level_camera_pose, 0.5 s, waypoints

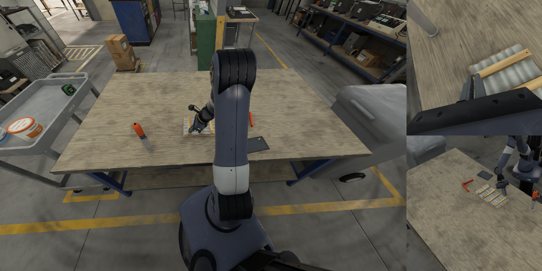R -75 629 518, -56 83 7, 11 -1 99, 6. Base. Camera 688, 0 80 60, 100 0 0
R481657380444583507511499599006 B500500500

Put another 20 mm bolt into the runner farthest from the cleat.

R481658380444583506511500599000
